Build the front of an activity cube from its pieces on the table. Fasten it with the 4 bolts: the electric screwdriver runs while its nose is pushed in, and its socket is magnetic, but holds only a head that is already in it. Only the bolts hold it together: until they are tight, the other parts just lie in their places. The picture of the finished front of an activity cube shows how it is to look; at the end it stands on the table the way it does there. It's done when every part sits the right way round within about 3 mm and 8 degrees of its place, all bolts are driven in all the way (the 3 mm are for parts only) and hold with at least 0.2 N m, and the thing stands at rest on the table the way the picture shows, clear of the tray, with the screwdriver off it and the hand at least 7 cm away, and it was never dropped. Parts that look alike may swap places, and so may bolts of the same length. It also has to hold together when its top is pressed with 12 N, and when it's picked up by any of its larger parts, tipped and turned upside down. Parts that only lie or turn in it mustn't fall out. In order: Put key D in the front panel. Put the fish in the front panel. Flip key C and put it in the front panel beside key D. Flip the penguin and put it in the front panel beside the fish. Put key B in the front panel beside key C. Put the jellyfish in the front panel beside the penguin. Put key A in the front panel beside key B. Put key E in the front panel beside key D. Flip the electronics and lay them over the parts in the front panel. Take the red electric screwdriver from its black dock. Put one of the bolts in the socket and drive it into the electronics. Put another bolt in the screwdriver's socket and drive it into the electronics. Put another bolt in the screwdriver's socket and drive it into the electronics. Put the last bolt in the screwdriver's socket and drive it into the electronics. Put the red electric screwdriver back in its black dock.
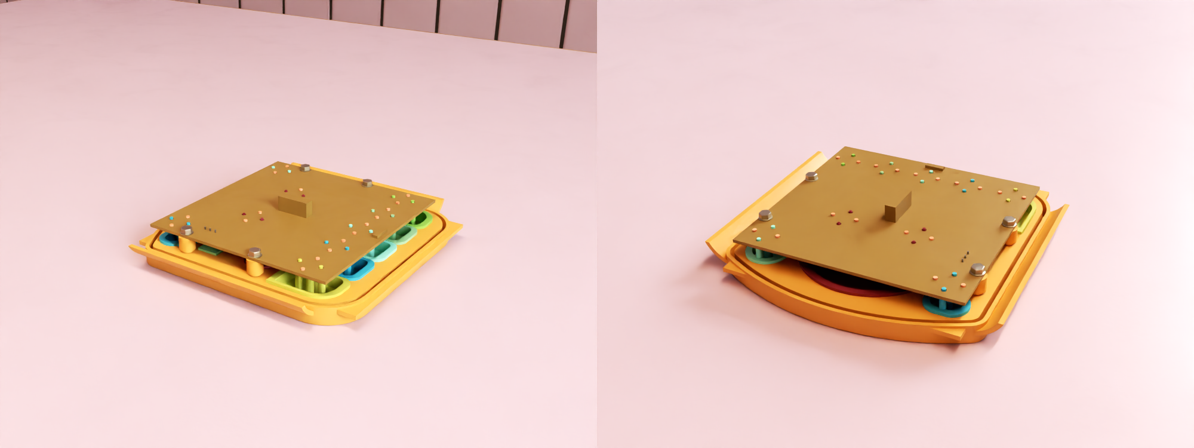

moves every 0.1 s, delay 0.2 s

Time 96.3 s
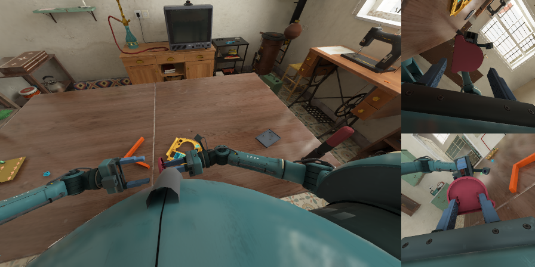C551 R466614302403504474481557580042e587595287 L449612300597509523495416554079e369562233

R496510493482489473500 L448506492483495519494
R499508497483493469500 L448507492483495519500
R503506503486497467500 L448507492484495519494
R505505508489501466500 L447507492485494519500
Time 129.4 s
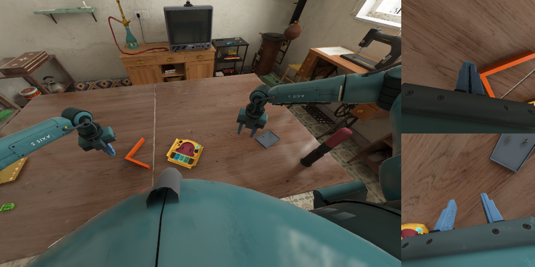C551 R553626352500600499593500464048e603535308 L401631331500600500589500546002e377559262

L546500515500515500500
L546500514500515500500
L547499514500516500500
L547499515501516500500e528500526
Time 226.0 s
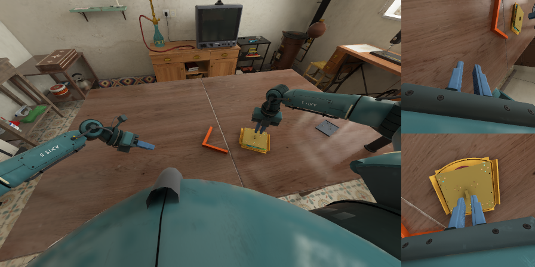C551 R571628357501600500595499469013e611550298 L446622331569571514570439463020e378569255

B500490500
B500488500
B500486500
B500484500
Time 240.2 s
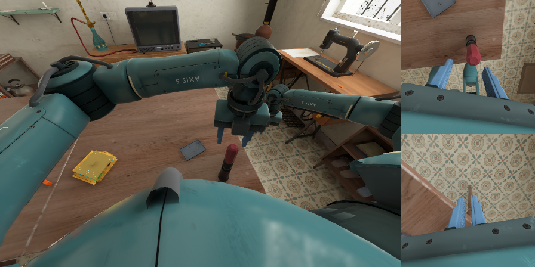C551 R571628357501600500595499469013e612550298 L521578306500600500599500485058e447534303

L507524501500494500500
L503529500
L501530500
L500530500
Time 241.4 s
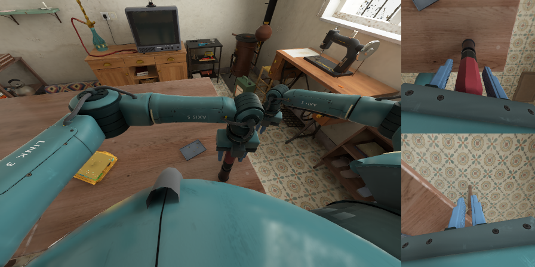C551 R571628357501600500595499469013e612550298 L524603307499600500600501496058e450546302

L500500500500500500460
L500500500500500500460
L500500500500500500465
hold
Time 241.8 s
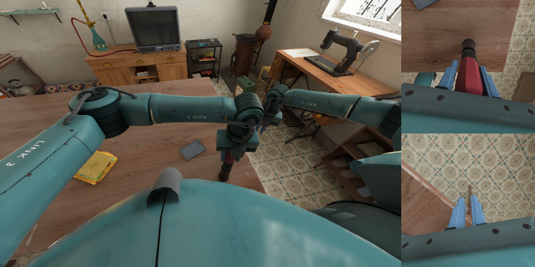C551 R571628357501600500595499469013e612550298 L524603307499600500600501496035e450546302

hold
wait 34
R500498500500498500500 L500497500
R499493500500495500500 L500490500
R499491499500489500496 L500480500
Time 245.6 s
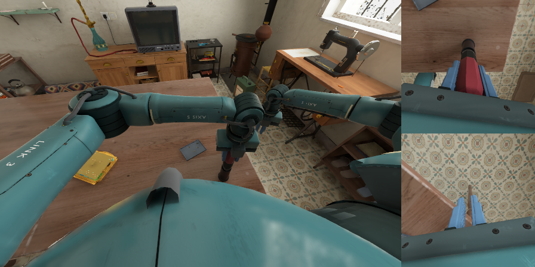C551 R571628357501600500595499469013e612550298 L524603307500600500600500496034e450546302

R498494498500480500500 L500470499
R497498497499472500500 L500465500
R496501497499467500500 L500463501
R495503497500465500500 L500462501
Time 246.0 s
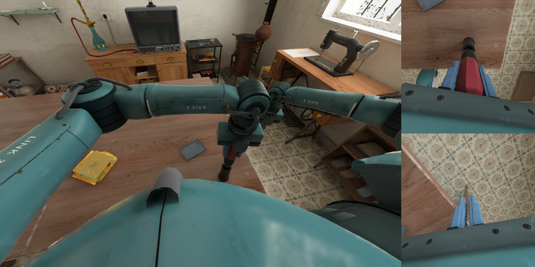C551 R570625357501600500600499492007e612549298 L524594307499600500600501496034e450542302

R495503497500466500500 L500462500
R496503497500466500500 L493468505501501500500e493474499
R496503497500465500500e499498501 L478480517501502500500
R496502497499465500500 L466490527500502500500
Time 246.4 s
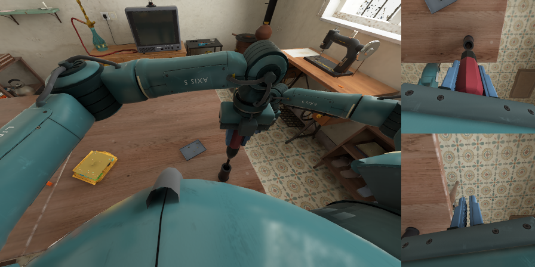C551 R568626355501600500591499542007e612549298 L524578307499600500600501496034e450534302

R495502497499466500500 L461498530499502500500
R497504497500466500500 L461502530500503500500
R497503497500465501500 L460502531501503500500
R496503497500466501500 L461502530500503500500
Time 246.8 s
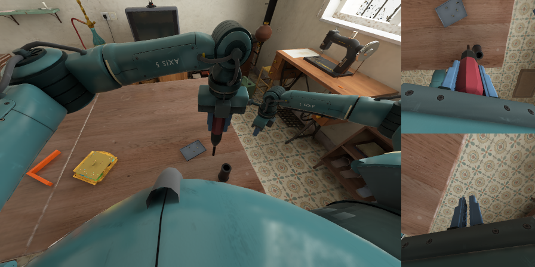C551 R567628354501600500557500582007e612549299 L509575318500600500600500493034e439530302

R496502497500469500500 L461502529500503500500
R497502498500475500500 L464501527500503501500
R498501498500482500500 L468500525
R499501499500489500500 L475500520501502500500
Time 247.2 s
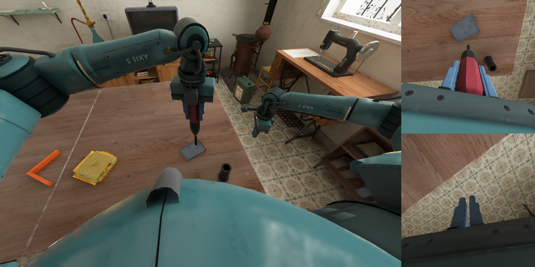C551 R565629353500600500511500599007e611550298 L492577331500600500599500488034e426531301

L482500513
L489499507
L496498503
hold
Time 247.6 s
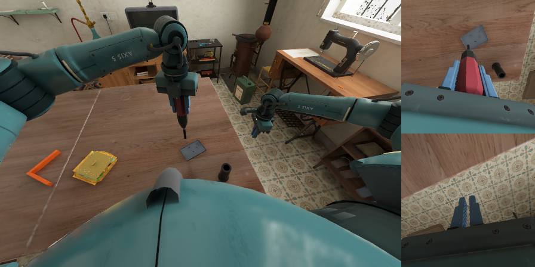C551 R565630352500600500497500600007e611550299 L482577339500600500599500485034e419532299

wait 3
B500501500
B500503500
B500508500
B501512500
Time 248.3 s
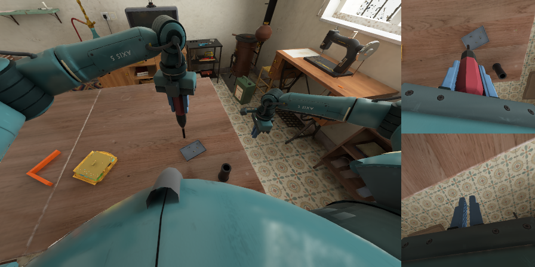C551 R565630352500600500498500600007e611550299 L481577340499600500599501485034e419532299

B501516500
B501520500
B500524500
B501527500
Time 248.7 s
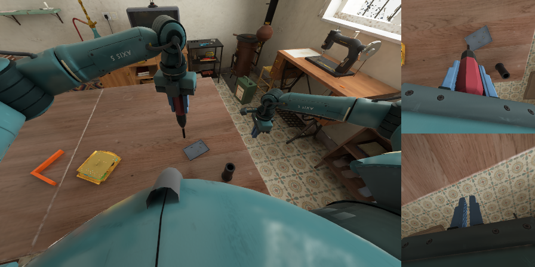C551 R565630352500600500498500600007e611550299 L482577339499600500599501485034e419532299

B501530500
B501532500
B501533500
B501536500
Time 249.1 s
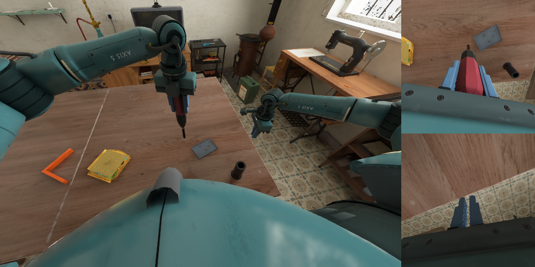C551 R565630353500600500498500600007e611550299 L482577339499600500599501485034e419532299

B501537500
B502538500
B502537500
B501537500
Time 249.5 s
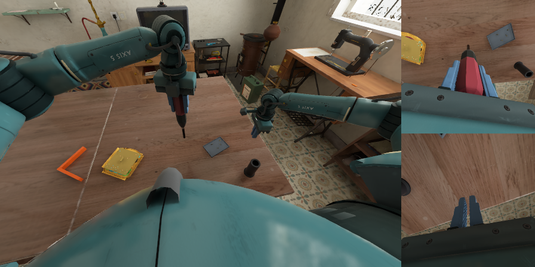C551 R565630352500600500498500600007e611550299 L481577339499600500599501485034e419532299

B501536500
B501535500
B501533499
B501530499
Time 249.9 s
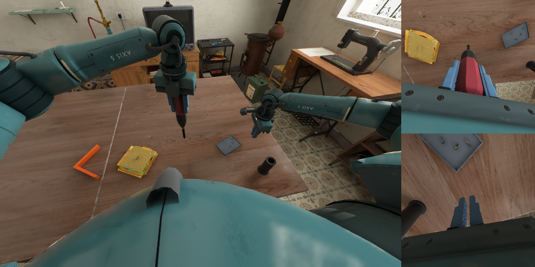C551 R565630353500600500498500600007e611550299 L482577340500600500599501485034e419532299

B501527500
B501524501
B501522500
B501518500
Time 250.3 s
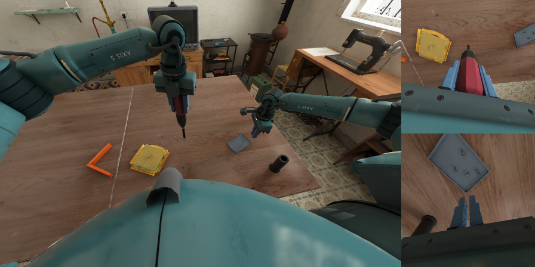C551 R565630353500600500498500600007e612550299 L482577340500600500599500485034e419532299

B501514500
B500510500
B500506500
hold
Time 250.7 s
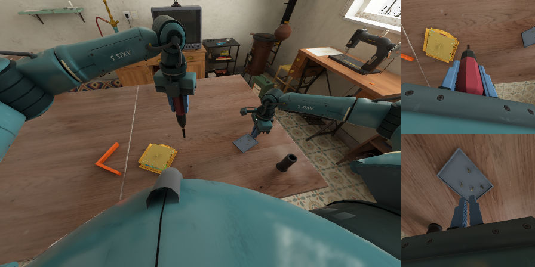C551 R565630353500600500498500600007e612550299 L482577340500600500599500485034e419532299

hold
hold
hold
hold
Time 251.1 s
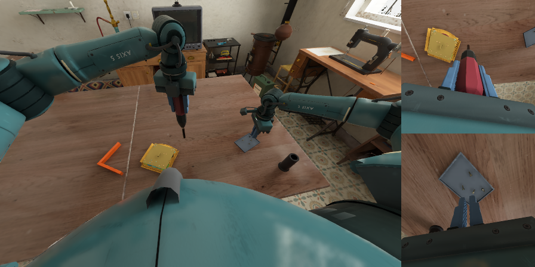C551 R565630352500600500498500600007e611550299 L482577339500600500599500485034e419532299

hold
hold
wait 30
R500500500500501500500
R500500500500506500500
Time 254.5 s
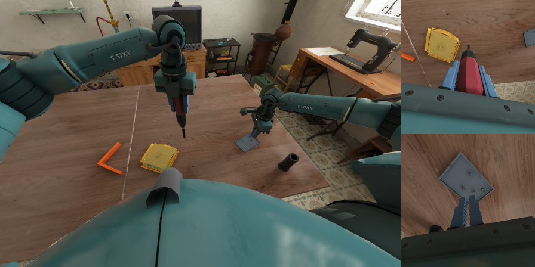C551 R565630352500600500498500600007e611550299 L482577340500600500599501485034e419532299

R499501499500513500500
R499502499500522500500
R498503499500528500500
R498504499500532500500
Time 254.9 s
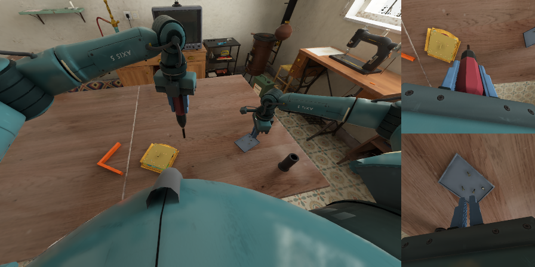C551 R565630352500600500512500599007e611550299 L482577340500600500599501485034e419532299

R498504498500535500500
R498503499500536500500
R498503499500536500500
R498503498500536500500
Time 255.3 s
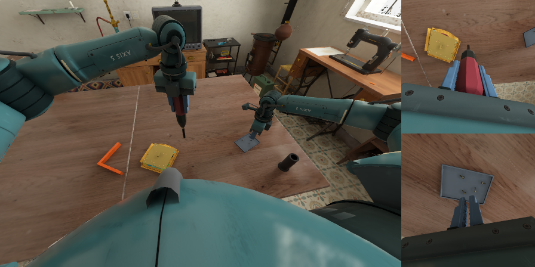C551 R564632352500600500558500581007e611552299 L482577340500600500599501485034e419532299

R498503498500536500500
R498503499500536500500e499500501
R498504499500535500500
R498503499500535500500
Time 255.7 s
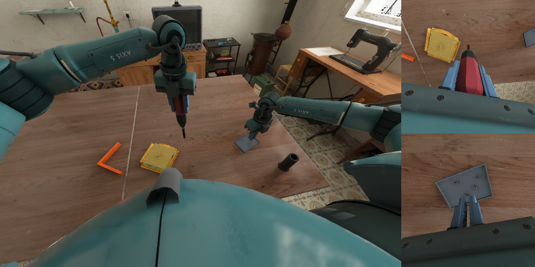C551 R563633351500600500592500539007e611553299 L482577340500600500599501485034e419532299

R498503499500536500500
R498503499500536500500
R498504499500536500500
R498504499500535500500
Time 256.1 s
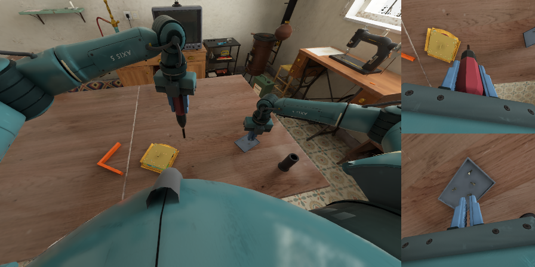C551 R562634351500600500599500485007e610554299 L482577340500600500599501485034e419532299

R498503499500536500500
R498503499500535500500
R497503498500536500500e499501501
R498503498500536500500
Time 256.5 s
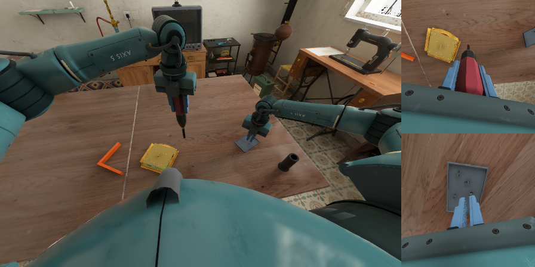C551 R561636351499600500577500436007e610556299 L482577339500600500599501485034e419532299

R498503499500535500500
R498504499500533500500
R499503499500529500500
R499501499500522500500
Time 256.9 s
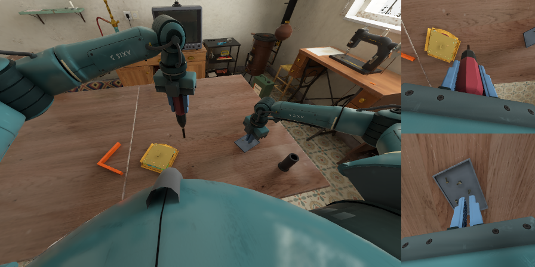C551 R560637350499600500534500406007e609557299 L482577340500600500599501485034e419532299

R499501499500513500500
R500501500500506500500
hold
hold
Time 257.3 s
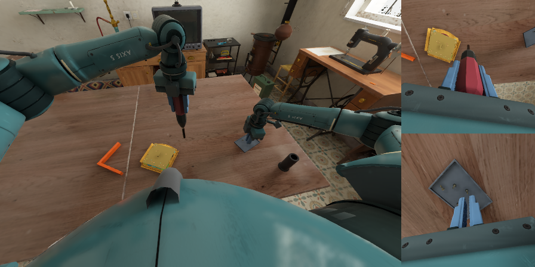C551 R559638350499600500506500400007e609558299 L482577340500600500599501485034e419532299

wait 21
R500501500
R500502500500501500500
R500503499500502500500
R500504499500502500500
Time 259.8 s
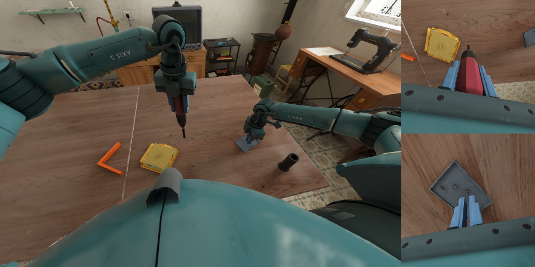C551 R560639350499600500505500400007e609558299 L482577340500600500599501485034e419532299

R500504500500502500500
R500504500500502500500
R500504500
R500505500
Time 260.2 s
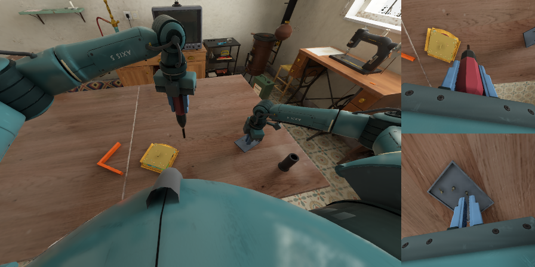C551 R560640350499600500502500400007e608559299 L482577340500600500599501485034e419532299

R500506500
R500506500
R500505500
R500503500
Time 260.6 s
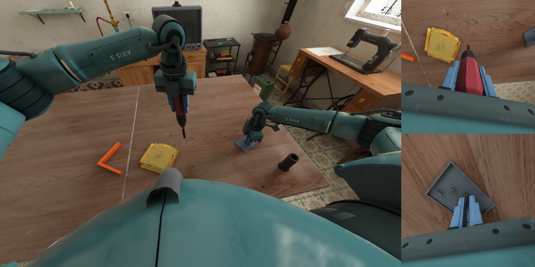C551 R560643350499600500501500400007e608560299 L482577340500600500599501485034e419532299

R500503500
hold
R500500500
hold
hold
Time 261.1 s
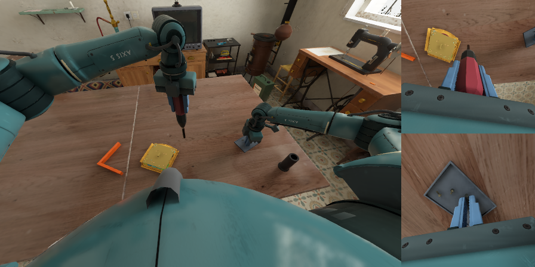C551 R560644350500600500501500400007e607561299 L482577340500600500599501485034e419532299

hold
hold
hold
R500500500500500500493
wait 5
R500500499
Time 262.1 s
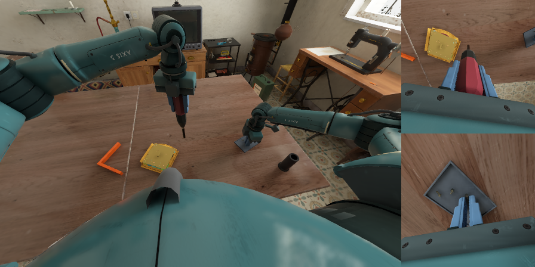C551 R559644350499600500501500400003e607560299 L482577340500600500599501485034e419532299

hold
hold
hold
hold
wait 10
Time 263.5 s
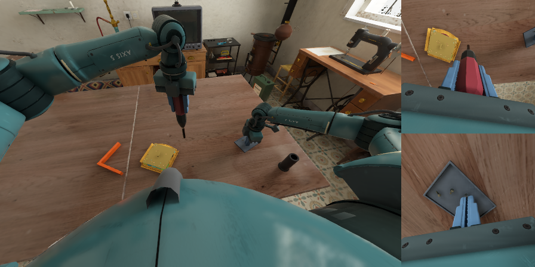C551 R559644350499600500501500400002e607560299 L482577340500600500599501485034e419532299

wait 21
R500495500 L502498499
R499487500501499500500 L504498499
R493479499502491503500 L504498499
R485476498503481508500 L502498499499500500500
R479479498504474511500
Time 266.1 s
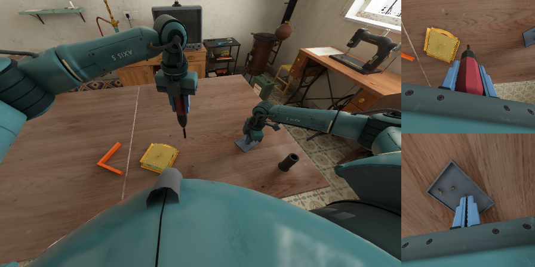C551 R559640350499600501504501400002e608559299 L483577339500600500599501485034e419532299

R476485497504469512500
R474490496506467513500
R473492496507466514500
R473494496509467513500
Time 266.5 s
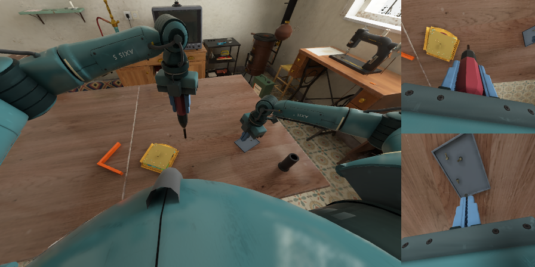C551 R549632349482598503543511410002e611557297 L483577339500600499599500485034e420532299

R473494496511468513500
R474495496512468513500
R474497495514469514500
R474498495516470514500
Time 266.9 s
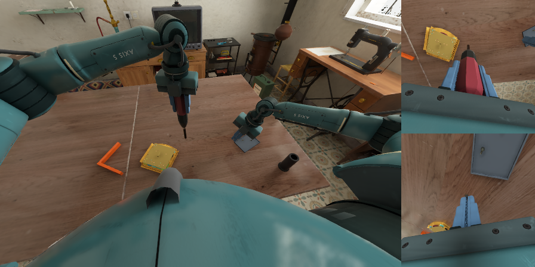C551 R538629347461592503576534444002e612558295 L483577339500600499599500485034e420532299

R474498496518470514500
R474497497519471513500
R475497497521473513500
R475497496522474514500
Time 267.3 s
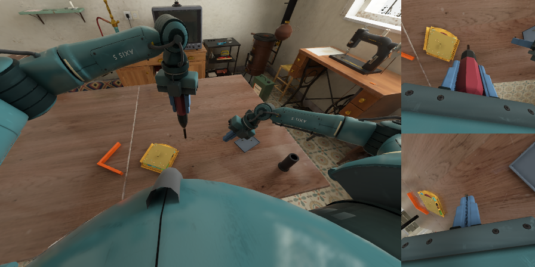C551 R526628345442581502581558493002e611562295 L483577339500600499599500485034e420532299

R475498496523475514500
R474498496525477513500
R475498496526478513500
R475497495527479514500
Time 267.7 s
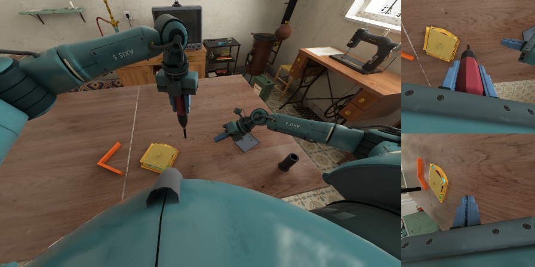C551 R515627343426567501561567543002e609568293 L483577339500600499599500485034e420532299

R475497496528481514500
R475498496530482513500
R475498496531483513500
R475497496530485514500
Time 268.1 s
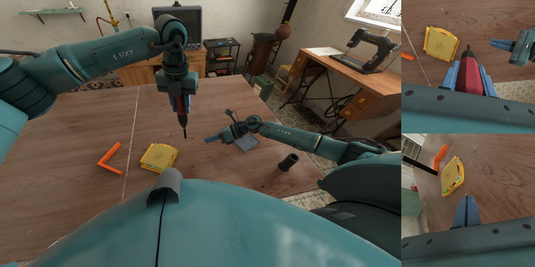C551 R504626342413550501530549582002e604577291 L483577339500600499599500485034e420532299

R475497496528487513500
R474497496523490510500
R473497497517492507500
R477497498509496504500
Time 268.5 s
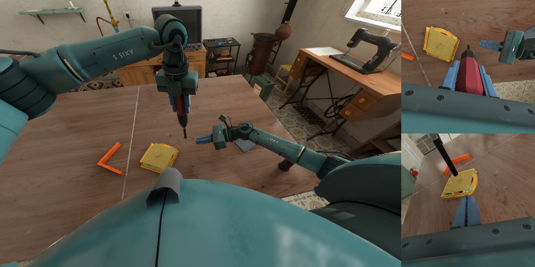C551 R493625340405532500504512599002e596589287 L483577339500600499599500485034e420532299

R482497499
R489498500
R496499500
hold
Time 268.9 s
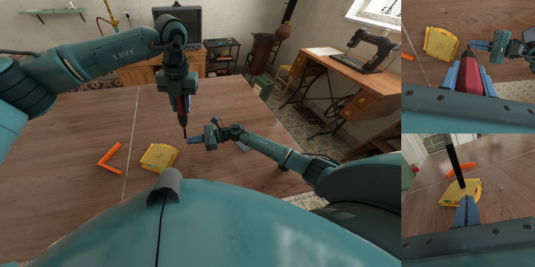C551 R483623340404527498498501600002e588594288 L483577339500600499599500485034e420532299

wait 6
R500500500
hold
L500499500
L500500500
L500501500
L501502500
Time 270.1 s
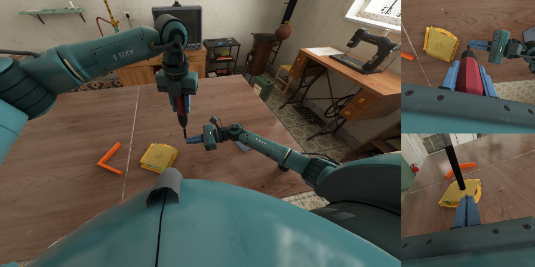C551 R483623340404527498498501600002e588594288 L483577339500600499599500485034e420532299

L501502500
R500499500 L500501500
L500501501
L500501501
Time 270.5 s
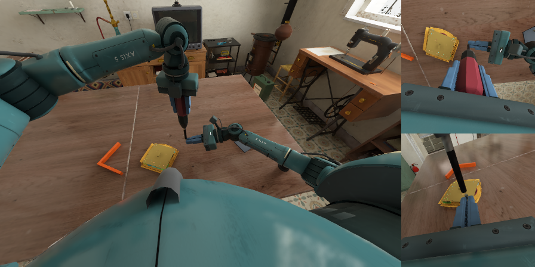C551 R483623340404527498498501600002e588594288 L483578339500600499599500485034e420532299

L500501500
L500501500
L500501500
L501501500
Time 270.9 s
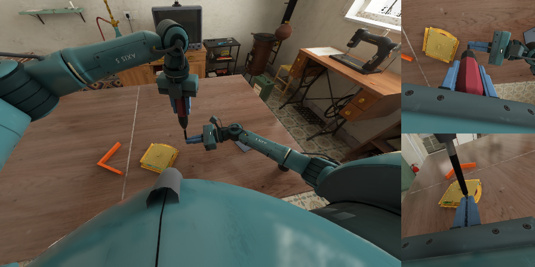C551 R483623340404527498498501600002e588593288 L483579340500600499599500485034e420533299

L501501500
L500501500
L500502500
L500501500
